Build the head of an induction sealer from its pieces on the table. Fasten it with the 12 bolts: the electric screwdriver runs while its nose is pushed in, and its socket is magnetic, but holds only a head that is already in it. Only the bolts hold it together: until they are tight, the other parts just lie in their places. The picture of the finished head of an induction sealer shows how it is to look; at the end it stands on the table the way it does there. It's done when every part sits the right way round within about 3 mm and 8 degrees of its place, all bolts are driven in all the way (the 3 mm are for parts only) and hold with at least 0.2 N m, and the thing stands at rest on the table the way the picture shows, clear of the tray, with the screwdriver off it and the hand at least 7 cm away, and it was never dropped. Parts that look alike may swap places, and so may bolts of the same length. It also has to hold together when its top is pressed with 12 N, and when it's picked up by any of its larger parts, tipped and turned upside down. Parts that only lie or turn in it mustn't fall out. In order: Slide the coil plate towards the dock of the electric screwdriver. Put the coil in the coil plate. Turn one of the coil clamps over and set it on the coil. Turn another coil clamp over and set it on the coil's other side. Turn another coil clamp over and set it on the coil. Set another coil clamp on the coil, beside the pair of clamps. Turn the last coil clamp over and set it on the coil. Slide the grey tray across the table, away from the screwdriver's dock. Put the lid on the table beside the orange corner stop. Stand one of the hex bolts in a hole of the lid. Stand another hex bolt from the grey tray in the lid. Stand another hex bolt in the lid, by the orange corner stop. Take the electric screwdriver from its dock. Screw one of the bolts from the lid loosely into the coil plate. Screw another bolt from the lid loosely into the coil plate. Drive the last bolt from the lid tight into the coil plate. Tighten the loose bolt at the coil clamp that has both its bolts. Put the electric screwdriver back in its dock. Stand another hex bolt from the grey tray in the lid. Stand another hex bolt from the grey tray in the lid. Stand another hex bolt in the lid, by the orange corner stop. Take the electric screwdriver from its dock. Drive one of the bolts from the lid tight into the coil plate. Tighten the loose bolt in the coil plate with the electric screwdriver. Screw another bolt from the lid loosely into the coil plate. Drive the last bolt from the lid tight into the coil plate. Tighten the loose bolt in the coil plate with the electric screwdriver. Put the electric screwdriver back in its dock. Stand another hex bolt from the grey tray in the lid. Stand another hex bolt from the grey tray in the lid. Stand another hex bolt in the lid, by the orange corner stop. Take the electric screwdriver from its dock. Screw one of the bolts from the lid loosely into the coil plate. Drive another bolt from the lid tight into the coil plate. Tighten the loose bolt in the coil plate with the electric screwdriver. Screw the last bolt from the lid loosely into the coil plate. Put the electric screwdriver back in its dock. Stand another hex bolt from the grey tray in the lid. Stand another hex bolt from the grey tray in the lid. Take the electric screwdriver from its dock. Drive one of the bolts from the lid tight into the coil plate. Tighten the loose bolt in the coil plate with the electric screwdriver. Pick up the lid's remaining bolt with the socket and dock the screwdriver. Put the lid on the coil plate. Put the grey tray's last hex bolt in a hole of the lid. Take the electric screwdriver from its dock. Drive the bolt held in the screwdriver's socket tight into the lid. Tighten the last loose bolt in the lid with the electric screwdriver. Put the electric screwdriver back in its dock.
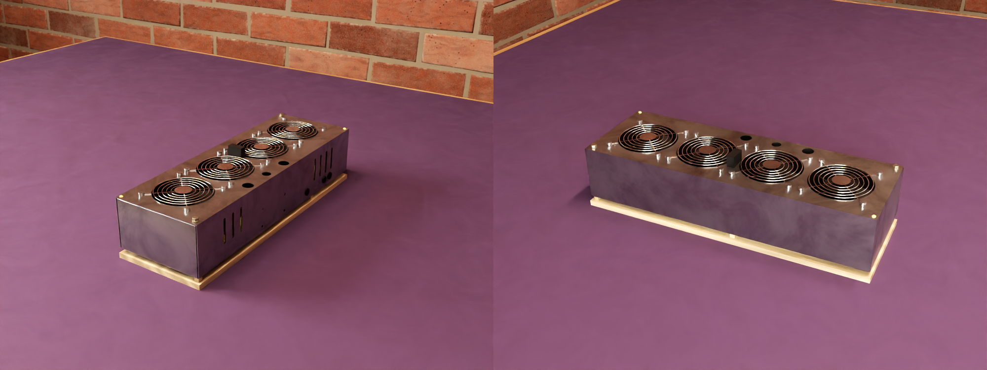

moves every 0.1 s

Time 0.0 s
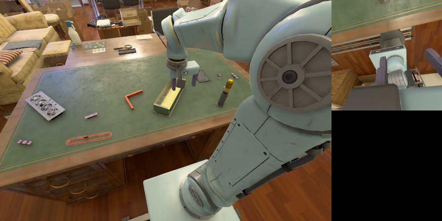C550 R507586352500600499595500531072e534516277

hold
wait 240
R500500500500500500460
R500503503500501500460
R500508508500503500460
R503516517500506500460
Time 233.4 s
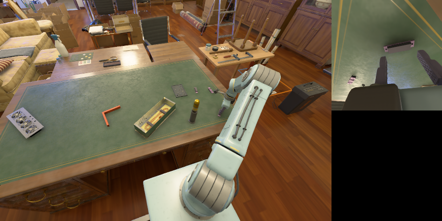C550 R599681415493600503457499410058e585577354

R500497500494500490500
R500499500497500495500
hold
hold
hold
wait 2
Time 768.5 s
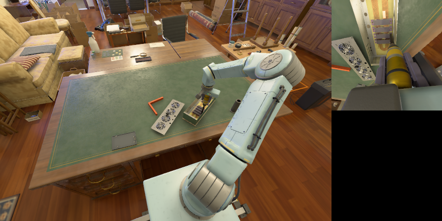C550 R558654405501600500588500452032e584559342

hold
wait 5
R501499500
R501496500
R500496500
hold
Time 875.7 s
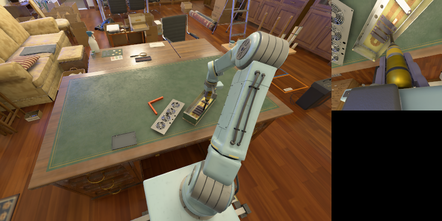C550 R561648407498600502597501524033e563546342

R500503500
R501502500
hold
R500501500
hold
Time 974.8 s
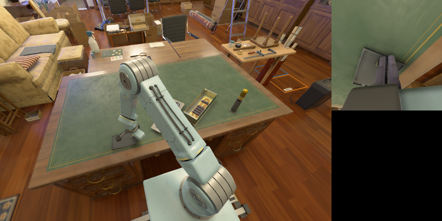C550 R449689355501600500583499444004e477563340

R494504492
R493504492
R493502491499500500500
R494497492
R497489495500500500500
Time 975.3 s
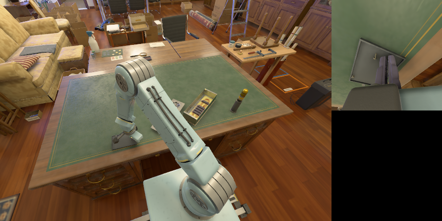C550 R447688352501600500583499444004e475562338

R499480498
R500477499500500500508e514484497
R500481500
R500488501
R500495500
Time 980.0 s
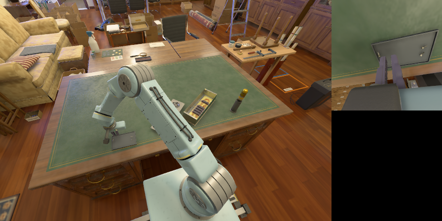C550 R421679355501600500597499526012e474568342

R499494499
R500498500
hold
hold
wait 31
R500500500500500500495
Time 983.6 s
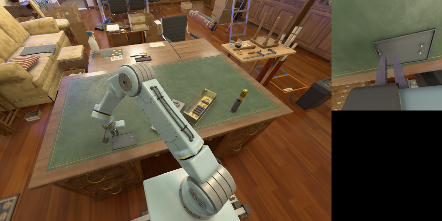C550 R421678355501600500597499526012e474567341

R499500500500496500500
R499501499500491500500
R498503497500483500500
R496504496500474500500
R493504495500467500500
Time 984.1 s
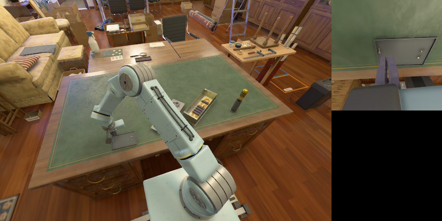C550 R420679353501600500587500549003e474569343

R492504494500464500500
R493505493500464500500
R493505494500464500500
R493505494500464500500
R492505494500463500500e499511506
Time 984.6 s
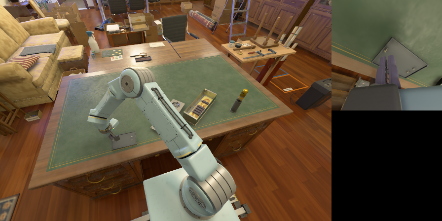C550 R416682350501600499536500593003e473574345

R493506495501465500500
R495507495500467500500
R496509495500475500500
R498513498500484500500
R500513500500492500500
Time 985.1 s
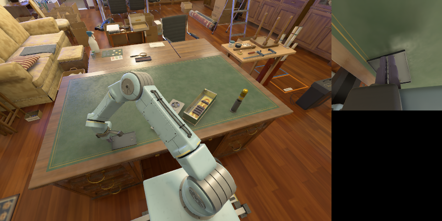C550 R413686348502600500484501599003e472580347

R503509501
R506505501
R508502501
R510501501500500500500
R510501501
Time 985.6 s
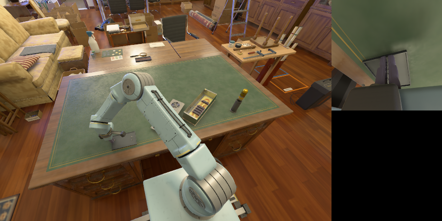C550 R416689348501600500482500598004e473580348

R509501501
R509501501
R509501502
R510501502e508499505
R509498502
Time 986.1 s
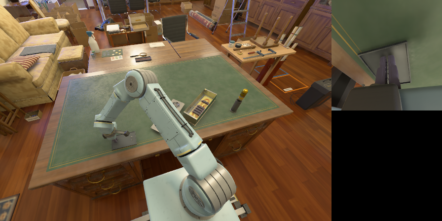C550 R421689349501600500482500598003e476578350

R506493501
R503485500
R501478500500500500508
R499477500
R499482499
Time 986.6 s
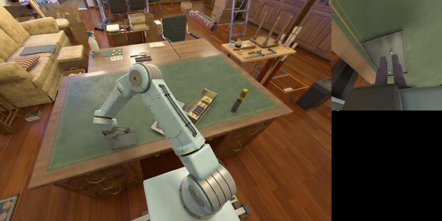C550 R423681349501600500482500598010e480571349

R499490500
hold
hold
hold
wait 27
R501500500500499499500
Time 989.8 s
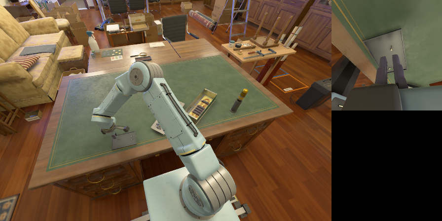C550 R422678349501600500482500598011e481570349

R505501500501497494500
R510504501503494488500
R515506502505491481500
R520507503507488474500
R523507504510486471500
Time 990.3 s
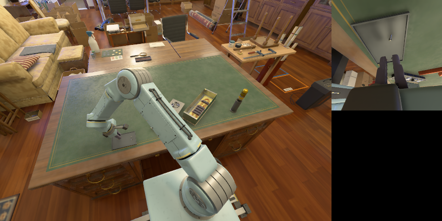C550 R430680351533594511466501594011e472572343

R523507505512485470500
R521506506513486472500
R517506505512488476500e469519475
R512504504509491483500
R508502503507494489500
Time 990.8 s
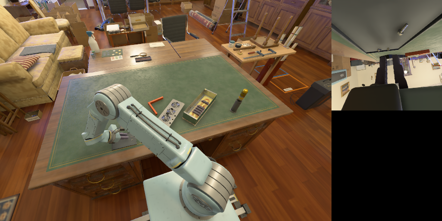C550 R439683353562569538447500585011e455581329

hold
R501500501
hold
hold
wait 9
R502503500500502500500
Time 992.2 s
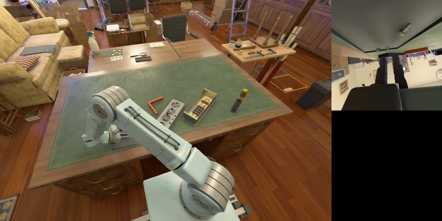C550 R440683354563566540446500584011e453582327

R506506501500505500500
R509508504500507500500
R511509506500508500500
R509508505500506500500
R505505503500503500500
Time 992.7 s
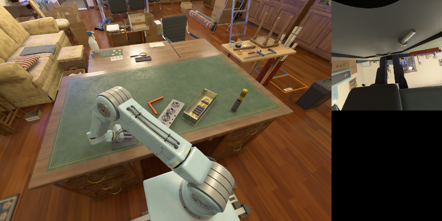C550 R444687355567566533456500590011e454585331

R502502502
hold
hold
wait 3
R500501501
R500502501
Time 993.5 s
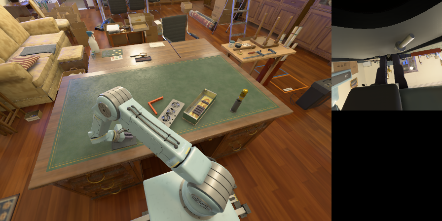C550 R445688356567566532457500590011e455586332

R500503501
R500503500
R500502500
R500500500
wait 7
R500500500500500500488
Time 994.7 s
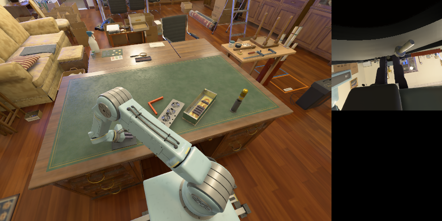C550 R445688356567566532457500590011e454586332

hold
hold
hold
hold
hold
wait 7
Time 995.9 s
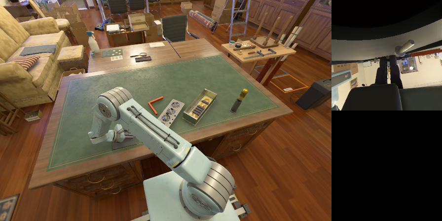C550 R445688356567566532457500590006e454586332

R500496500
R501492501499500501500
R505488503498502504500
R512486506496505509500
R523488509493508516500
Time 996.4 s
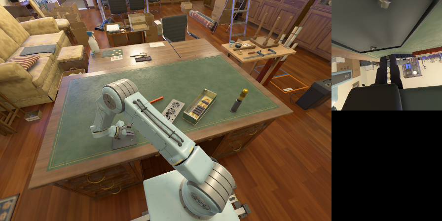C550 R448683358562574526461500592006e460580335

R532491512491510522500
R535493513491511525500
R534493512492512527500
R533493512493513528500
R533493513494513528500e570476517
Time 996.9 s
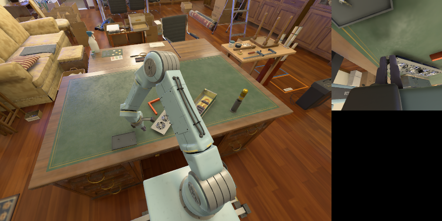C550 R466679365523597504482500598006e494562352

R531497514496512528500
R529500515497512528500
R523502513498510522500
R515502509499506515500
R507502504500503508500
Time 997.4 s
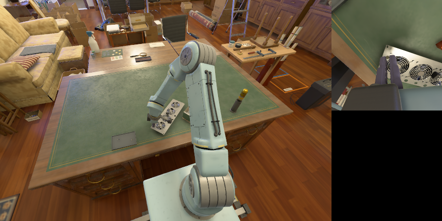C550 R478679371485599499498501600006e524558358

hold
hold
R500500501
hold
hold
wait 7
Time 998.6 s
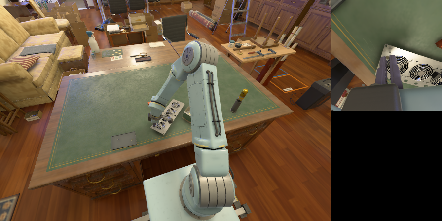C550 R479679372483599499499500600006e526559358

hold
R499500500
R496502500
R493505501
R491507502
R491507501
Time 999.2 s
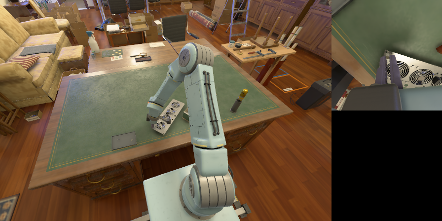C550 R475682372483599499499501600006e523560359

R494506500
R497504500
R499502500
R500502499
hold
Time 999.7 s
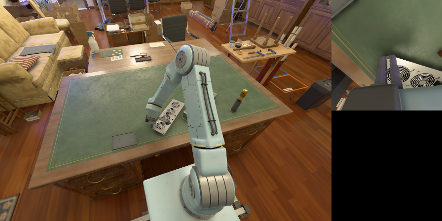C550 R474683372483599500499500600006e520562360

R501502499
R500502499
R500503499
hold
R501503498
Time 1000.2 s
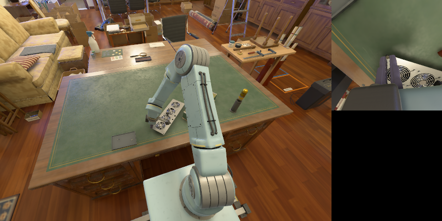C550 R474683372483599500499500600006e520561360

hold
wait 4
R500502499
R500500500
R500499500
R499499500
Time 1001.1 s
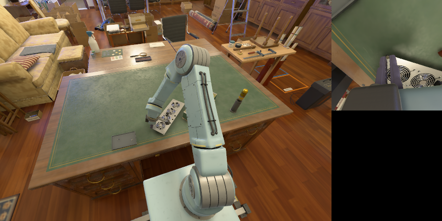C550 R474683372483599499499500600006e520561359

R499500500
R499502500
R500502500
R500502500
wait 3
R501503500
hold
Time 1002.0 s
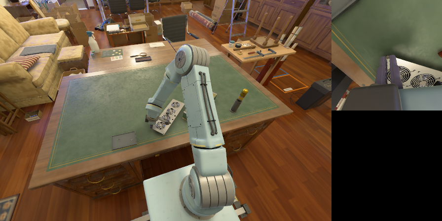C550 R474683372483599500499500600006e520562360

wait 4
R500502500
R500500500
hold
R501499499
hold
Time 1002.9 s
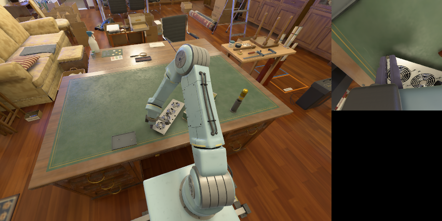C550 R474683372483599499499501600006e520561359

R501501499
hold
hold
R500501500
hold
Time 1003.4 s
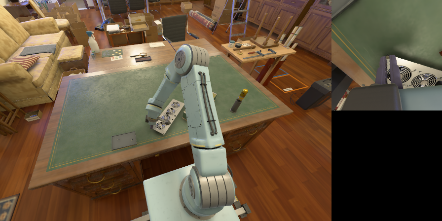C550 R474684371484599499499501600006e520561359

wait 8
R501501500
R501502500
hold
hold
hold
hold
hold
hold
R501501500
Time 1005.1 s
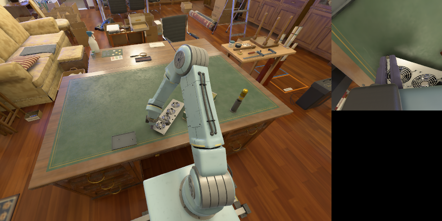C550 R475684371483599499499500600006e519562360

hold
R500501500
R500501500500500500515
R500501500500500500506
hold
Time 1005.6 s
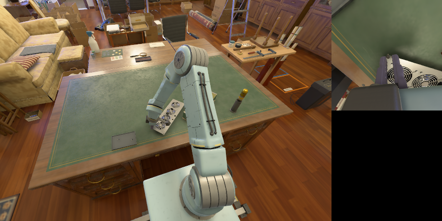C550 R475685371483599499499500600012e519562360

hold
R500500500
hold
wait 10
R500498499
R501494499
